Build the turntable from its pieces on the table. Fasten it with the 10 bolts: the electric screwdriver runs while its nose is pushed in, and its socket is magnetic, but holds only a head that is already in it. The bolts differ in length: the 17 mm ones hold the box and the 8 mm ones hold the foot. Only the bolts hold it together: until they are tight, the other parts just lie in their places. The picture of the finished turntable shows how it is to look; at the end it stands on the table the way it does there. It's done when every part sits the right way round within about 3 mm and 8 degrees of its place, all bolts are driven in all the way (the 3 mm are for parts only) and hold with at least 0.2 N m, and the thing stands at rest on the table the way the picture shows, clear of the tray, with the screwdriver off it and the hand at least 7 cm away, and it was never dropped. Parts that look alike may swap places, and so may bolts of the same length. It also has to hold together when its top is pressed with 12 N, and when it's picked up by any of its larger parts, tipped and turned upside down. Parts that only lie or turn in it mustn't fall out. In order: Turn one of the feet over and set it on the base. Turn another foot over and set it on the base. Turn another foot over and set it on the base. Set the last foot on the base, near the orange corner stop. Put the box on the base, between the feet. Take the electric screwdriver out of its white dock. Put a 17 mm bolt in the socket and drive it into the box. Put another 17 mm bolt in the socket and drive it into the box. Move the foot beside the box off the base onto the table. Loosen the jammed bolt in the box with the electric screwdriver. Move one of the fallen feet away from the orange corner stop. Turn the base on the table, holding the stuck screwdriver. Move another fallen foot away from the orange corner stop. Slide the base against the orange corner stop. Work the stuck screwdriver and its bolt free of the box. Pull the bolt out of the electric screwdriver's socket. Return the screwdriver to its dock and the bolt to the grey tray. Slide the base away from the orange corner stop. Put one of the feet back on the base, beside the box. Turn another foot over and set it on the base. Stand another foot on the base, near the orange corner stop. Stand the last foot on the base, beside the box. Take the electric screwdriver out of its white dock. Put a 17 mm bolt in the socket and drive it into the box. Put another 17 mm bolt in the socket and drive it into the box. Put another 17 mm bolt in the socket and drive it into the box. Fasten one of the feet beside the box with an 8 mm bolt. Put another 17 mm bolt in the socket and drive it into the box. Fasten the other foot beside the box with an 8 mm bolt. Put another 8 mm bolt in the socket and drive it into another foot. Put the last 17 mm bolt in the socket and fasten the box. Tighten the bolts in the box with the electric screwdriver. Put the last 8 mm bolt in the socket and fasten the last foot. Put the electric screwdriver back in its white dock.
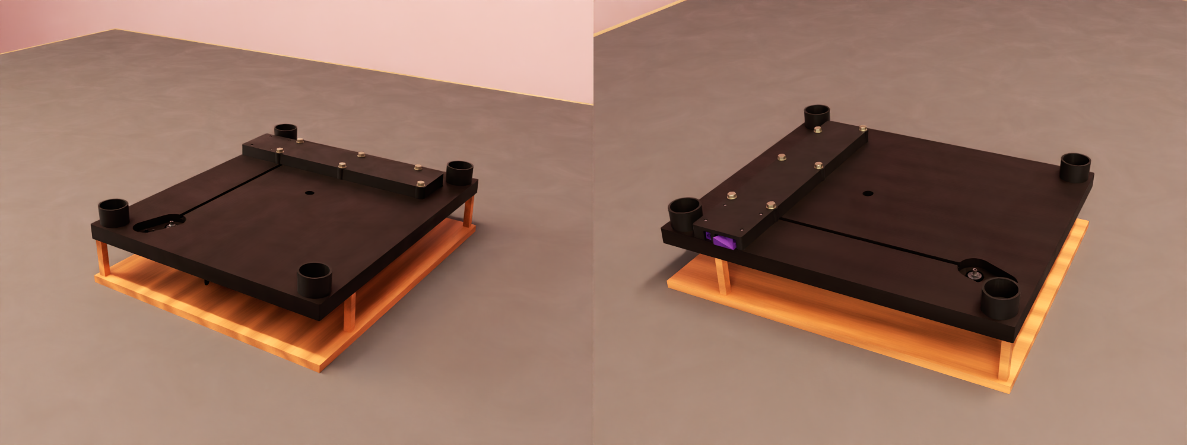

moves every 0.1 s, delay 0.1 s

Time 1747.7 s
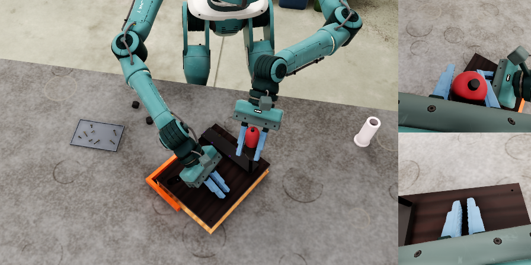C557 R519753364560566454441498420011e452709454 L531715369476567429407506537034e598692459

L480502510
R498506500 L480502508
R498507500
hold
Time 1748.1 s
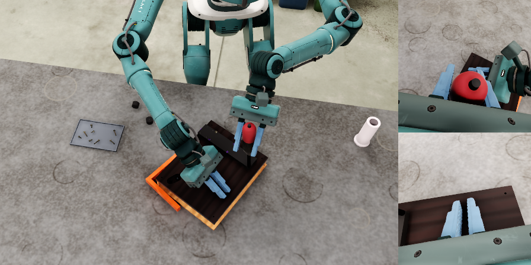C557 R520753364560566454441498420011e453710454 L529715372476567430407506537035e598692459

hold
hold
hold
hold
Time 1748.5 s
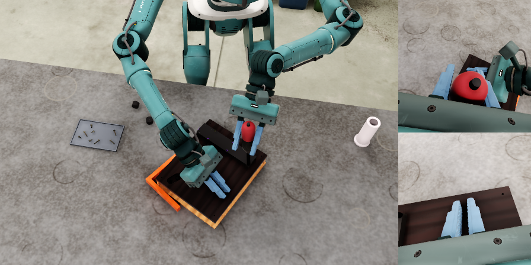C557 R520752364560566454441498420011e453710454 L529715372475566429407505537035e598692459

hold
hold
hold
hold
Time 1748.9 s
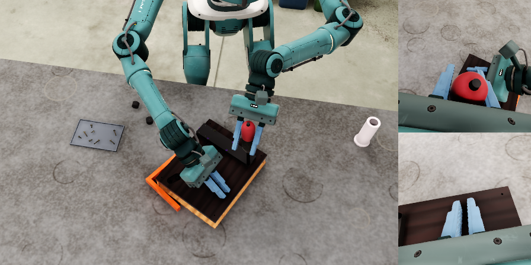C557 R519752364560566454440498420011e453710454 L529715372476567430407505537035e598692459

hold
hold
hold
hold
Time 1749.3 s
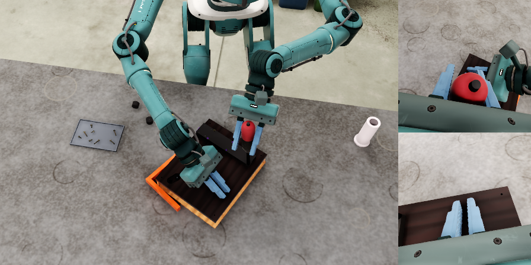C557 R519753364560566454440498420011e453710454 L529715372476567430407506537035e598692459

hold
hold
hold
hold
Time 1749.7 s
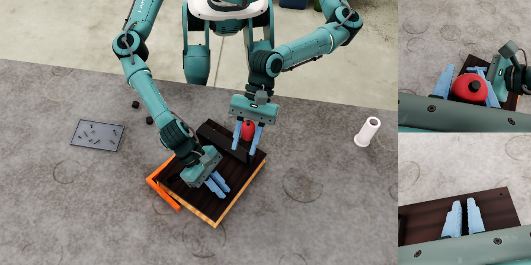C557 R519752364560566454440498420011e453710454 L529715372475567430407506538035e598692459

hold
hold
hold
hold
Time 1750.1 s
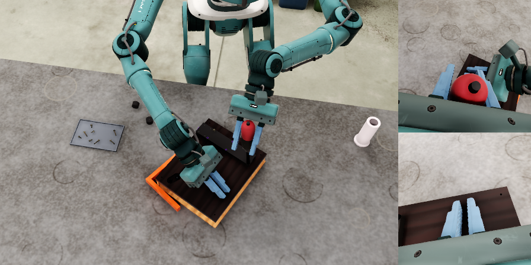C557 R519752364560566454440498420011e453710454 L529715372476567430407506537035e598692459

hold
hold
hold
hold
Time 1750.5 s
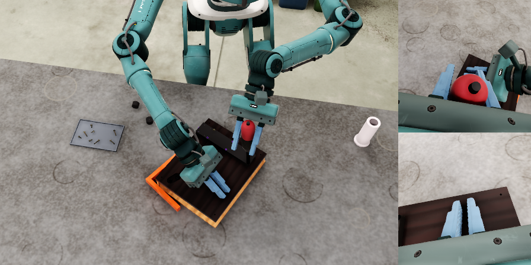C557 R519752364560566454440498420011e453709454 L529715372475567430407505538035e598692459

hold
hold
hold
hold
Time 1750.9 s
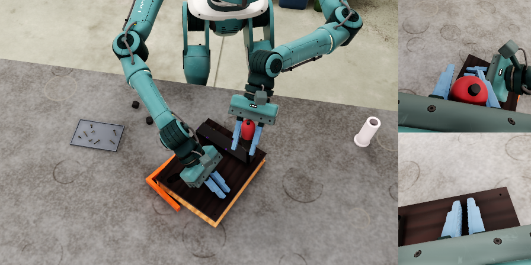C557 R519753364560566454440498420011e453710454 L529715372475567430408506538035e598692459

hold
hold
hold
hold
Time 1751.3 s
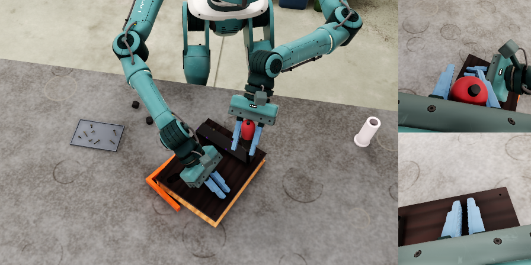C557 R519753364560566454441498420011e453709454 L528715372475567430408506538035e598692459

hold
hold
hold
hold
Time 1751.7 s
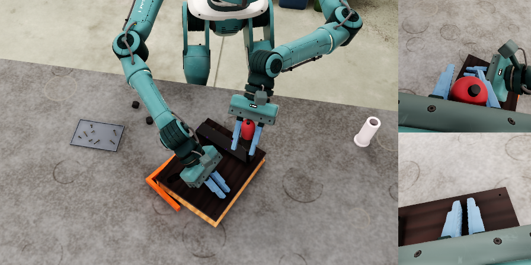C557 R519753364560566454441498420011e453709454 L528715372475567430408505538035e598692459

hold
hold
hold
hold
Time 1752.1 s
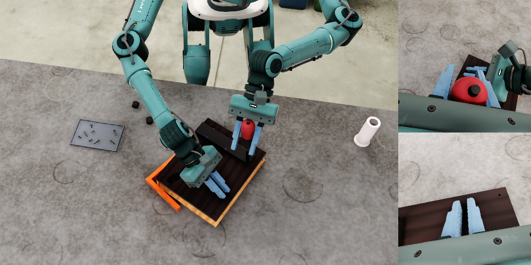C557 R519752364560566454440498420011e453710454 L528715372475567430407505538035e598692459

hold
hold
hold
hold
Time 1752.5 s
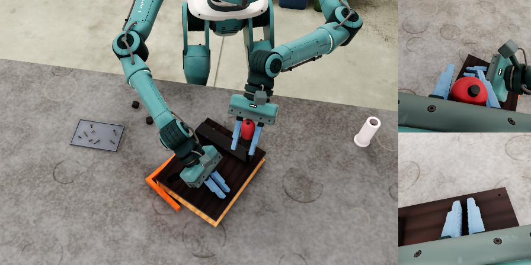C557 R519752364560566454440498420011e453710454 L528715372476567430408506538034e598692459

hold
hold
hold
hold
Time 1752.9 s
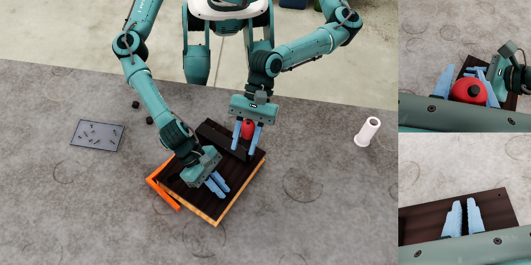C557 R519752364560566454440498420011e453710454 L528715372475566429408505538034e598692459

hold
hold
hold
hold
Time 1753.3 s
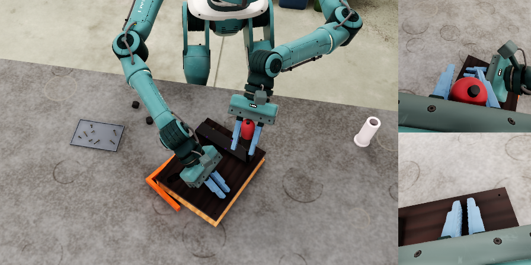C557 R519752364560566454440498420011e453710454 L528715372475567430408505538034e598692459

hold
hold
hold
hold
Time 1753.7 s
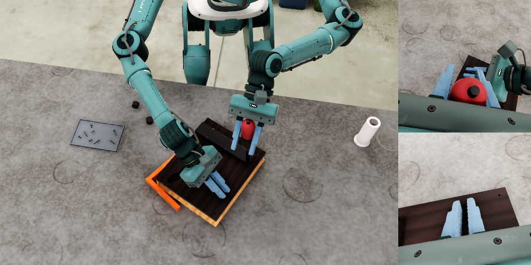C557 R519752364560566454440498420011e453710454 L528715372475566429408505538034e598692459

R495507497 L488503497
R493507495 L487503493
R492507494 L487503491
R492508494 L488504490
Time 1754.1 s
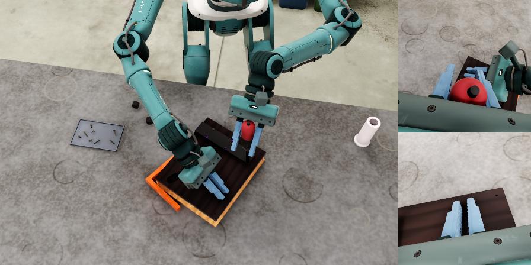C557 R518752363560566454441498420011e454709453 L528714370474566430408505538034e596692459

R492509493 L488505489
R493508494 L487505490
R495508497
L488506497
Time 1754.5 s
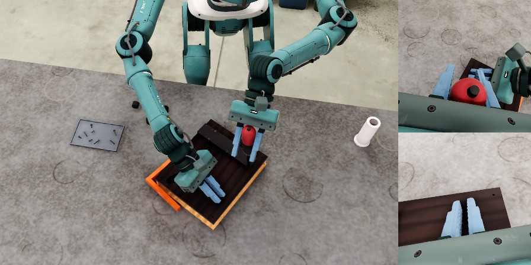C557 R516752360560566454441498420011e456709453 L528714366475566429408505538034e593691458

L489506498
hold
L489508499
L488506500
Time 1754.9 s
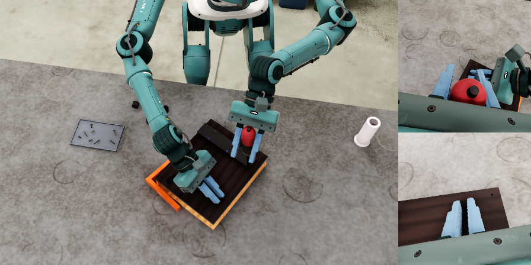C557 R515752360560566454441498420011e456709453 L528714366474565429408505538034e593691458

hold
hold
L489507499
L489507499
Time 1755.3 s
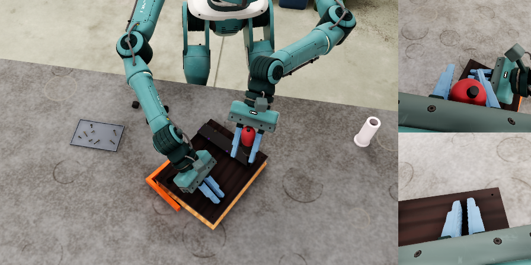C557 R515752360560566454441498420011e456709453 L528714366474565429408505538034e593691458

hold
hold
hold
hold
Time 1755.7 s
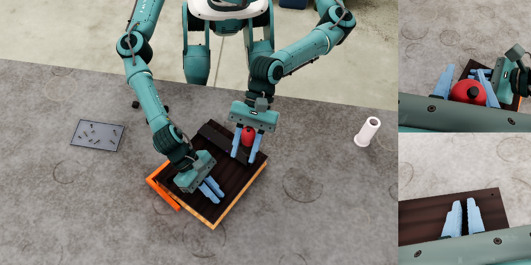C557 R515752360560566454441498420011e456709453 L528714366474566429408505538034e593691458

hold
hold
L489507500
R498508499 L489507499
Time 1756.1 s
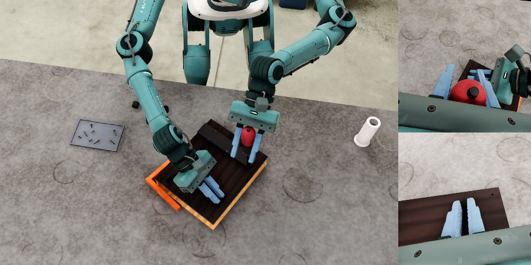C557 R515752360560566454441498420011e456709453 L528714366474565429408505538034e593691458

hold
hold
hold
R498508500
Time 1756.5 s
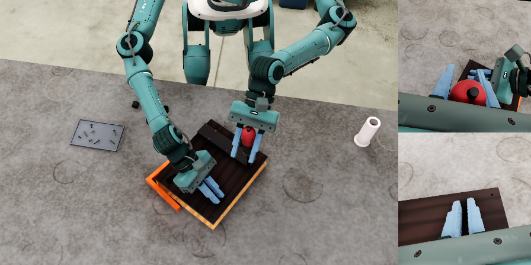C557 R515752360560566454441498420011e456709453 L528714366474565429408505538034e593691458

hold
hold
L489506499
L489507499
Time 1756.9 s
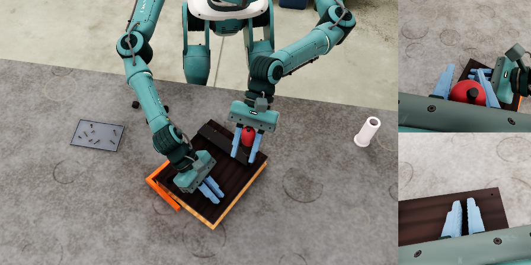C557 R515752360560566454441498420011e456709453 L528714366475566429408505538034e593691458

L489506499
L489506499
hold
hold
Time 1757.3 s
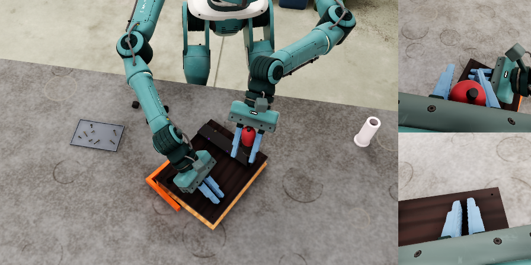C557 R515752360560566454441498420011e456709453 L528714366474565429408505538034e593691458

hold
hold
L489508500
hold
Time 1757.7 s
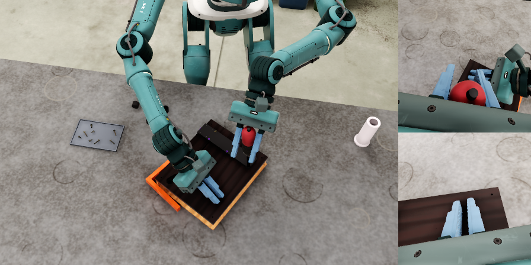C557 R515752360560566454441498420011e456709453 L528714366474565429408505538034e593691458

hold
hold
hold
hold
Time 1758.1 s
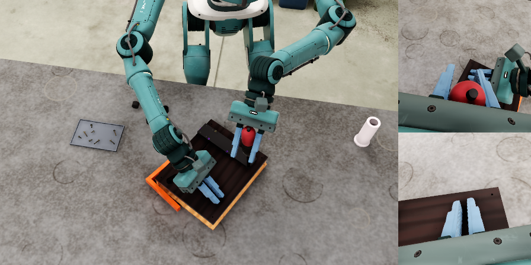C557 R515752360560566454441498420011e456709453 L528714366474566429408505538034e593691458

hold
hold
hold
hold
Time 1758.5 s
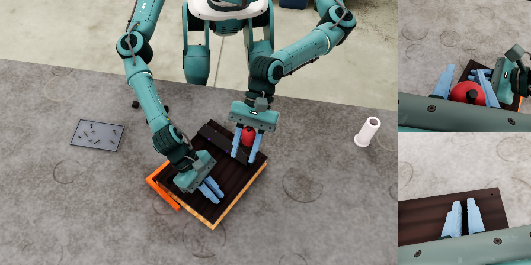C557 R515752360560566454441498420011e456709453 L528714366474565429408505538034e593691458

hold
hold
hold
hold
